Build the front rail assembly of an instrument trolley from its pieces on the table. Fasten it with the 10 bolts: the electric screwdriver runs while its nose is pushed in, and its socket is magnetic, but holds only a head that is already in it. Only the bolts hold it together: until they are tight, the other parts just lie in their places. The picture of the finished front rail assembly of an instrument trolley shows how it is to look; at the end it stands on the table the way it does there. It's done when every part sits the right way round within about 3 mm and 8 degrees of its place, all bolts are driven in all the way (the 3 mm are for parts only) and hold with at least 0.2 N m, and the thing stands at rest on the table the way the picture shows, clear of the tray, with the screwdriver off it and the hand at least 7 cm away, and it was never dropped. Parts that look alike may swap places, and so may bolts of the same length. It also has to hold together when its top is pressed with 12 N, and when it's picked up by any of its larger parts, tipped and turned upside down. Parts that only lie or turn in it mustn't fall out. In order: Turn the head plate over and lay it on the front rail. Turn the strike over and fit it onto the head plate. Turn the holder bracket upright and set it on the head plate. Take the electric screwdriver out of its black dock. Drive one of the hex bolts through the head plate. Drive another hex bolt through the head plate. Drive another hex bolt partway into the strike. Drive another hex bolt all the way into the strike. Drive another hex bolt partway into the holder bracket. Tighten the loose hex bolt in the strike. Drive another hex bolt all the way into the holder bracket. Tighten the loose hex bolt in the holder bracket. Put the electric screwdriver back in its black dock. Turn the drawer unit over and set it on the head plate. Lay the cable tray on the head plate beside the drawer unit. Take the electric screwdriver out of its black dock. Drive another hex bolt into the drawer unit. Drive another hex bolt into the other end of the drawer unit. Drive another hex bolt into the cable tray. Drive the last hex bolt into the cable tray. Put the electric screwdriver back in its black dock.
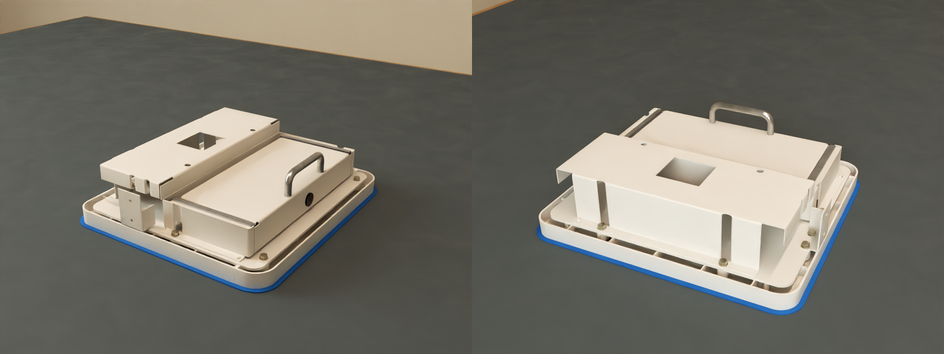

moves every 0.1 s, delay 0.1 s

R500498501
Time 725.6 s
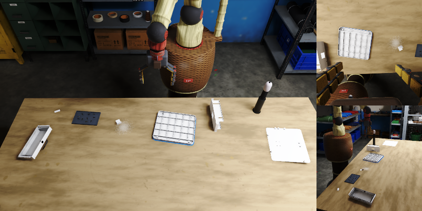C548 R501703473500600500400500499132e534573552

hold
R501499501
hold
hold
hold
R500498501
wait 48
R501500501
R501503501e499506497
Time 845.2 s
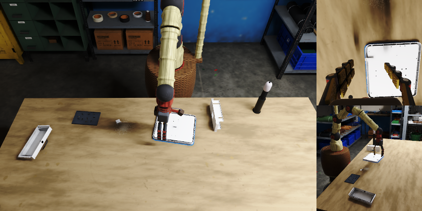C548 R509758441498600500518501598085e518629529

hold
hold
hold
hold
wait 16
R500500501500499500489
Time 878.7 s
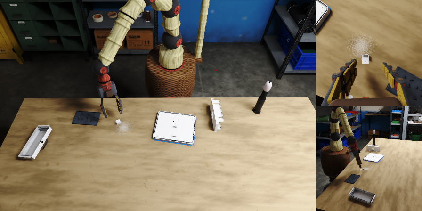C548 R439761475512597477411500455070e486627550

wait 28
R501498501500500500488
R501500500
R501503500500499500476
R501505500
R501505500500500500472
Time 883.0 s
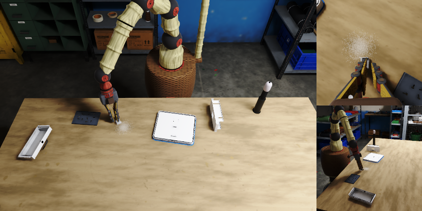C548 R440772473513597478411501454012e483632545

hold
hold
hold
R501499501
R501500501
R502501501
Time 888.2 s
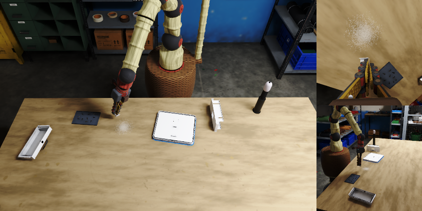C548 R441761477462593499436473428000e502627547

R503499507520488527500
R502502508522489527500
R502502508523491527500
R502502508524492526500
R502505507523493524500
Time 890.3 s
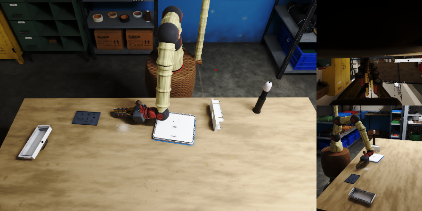C548 R442771483407528523476500403000e513659514

R500499501
hold
hold
hold
hold
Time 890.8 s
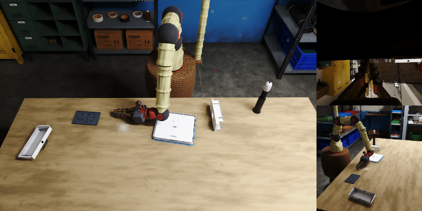C548 R442772483407527523476500403000e513660514

hold
hold
R500498501500500500514
R501498501500500500508
hold
R500499501
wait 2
R500498501
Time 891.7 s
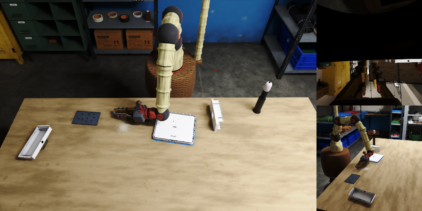C548 R442772483407527523476500403014e513660514

hold
hold
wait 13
R503496500
R508494499
R513491497
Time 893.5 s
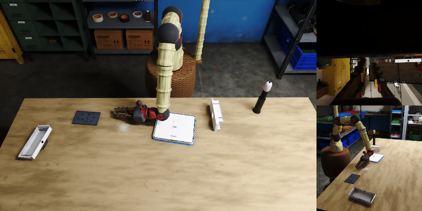C548 R443771483407527523476500403014e513660514

R516487496499500500504
R517478497495502499500
R515472498490503499517
R508476500480507499500
R500485501471510499529
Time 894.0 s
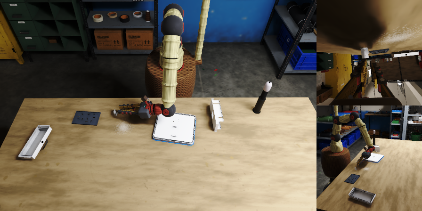C548 R451762481408531522473490404015e518652519

R496491501468512499500
R496493503468513499525
R496494503468515499500
R496494503468516498513
R496495503469516498500
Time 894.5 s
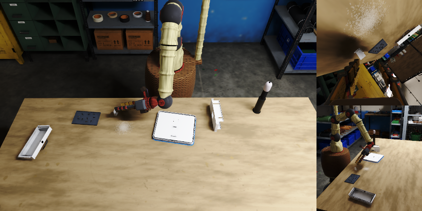C548 R449758482414546521453441435056e517644529

R496496503470517498505
R496497502470518498500
R496496502470519498500
R496497503472520498500
R496497503473521497504
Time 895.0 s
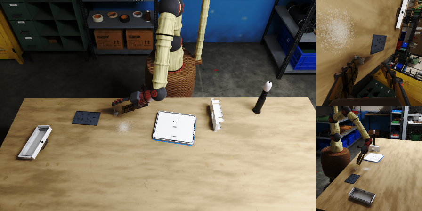C548 R447757483422560518438422494064e514639539

R497498502473522497500
R497498502473522497500
R496498503474523497500
R496498503475524497500
R497499503476525496500
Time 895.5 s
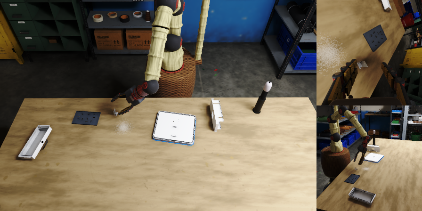C548 R445757483433573515445438556068e512637547

R497499503477526496504
R497499503478527496500
R497499503479527496500
R497499502480527496500
R497498503481528495504
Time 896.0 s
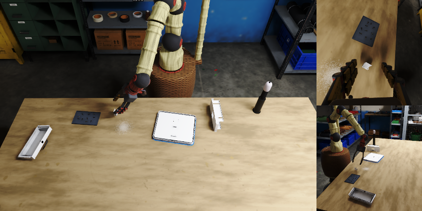C548 R444758484446583512480473594072e510635553

R496498503481529495497
R496498503482530495500
R497499503484530495500
R497499502485530494500
R497499502486531494500
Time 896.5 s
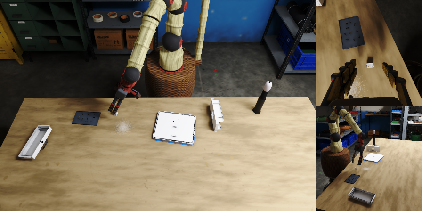C548 R441757485462592509539507592070e506635557

R497499503487532494500
R497499503488532494500
R497498503488532494500
R497498503489532493500
R497498503491532493500
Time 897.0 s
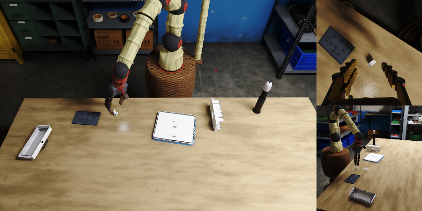C548 R439758486476597507581516556070e503635557

R497498502493533493500e491506499
R497498502493533492500
R498499503494532492500
R497497502496530493500
R498499502497524494500
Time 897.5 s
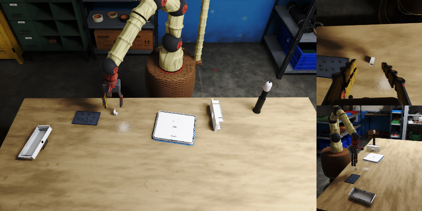C548 R437758487493600503600507497070e499637558

R499499502498517496500
R500498501499509498500
R501498501
hold
hold
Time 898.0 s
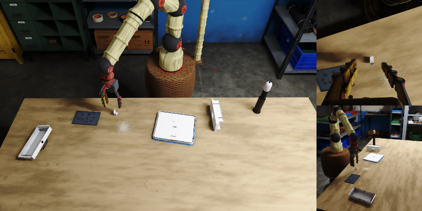C548 R436758488499600502597501476070e496637557

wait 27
R501498501500500500488
R501500500
R501503500500500500476
R501505500
R501506500499500500464
R501505500
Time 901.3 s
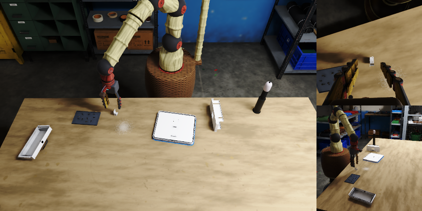C548 R436760487500600502597501476059e495638556

R501505500500500500468
R502505500
R502507500500499500477
R501508500
R501511500499500500500
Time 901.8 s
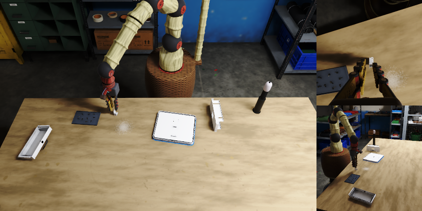C548 R437764487500600502597501477014e494639555

R501512500
R501512501
R501507501
R501502501
hold
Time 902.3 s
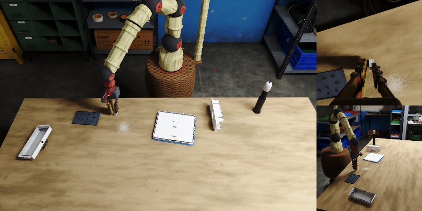C548 R437770486500600501597500477014e493641553

hold
hold
hold
hold
R501498501500500500486
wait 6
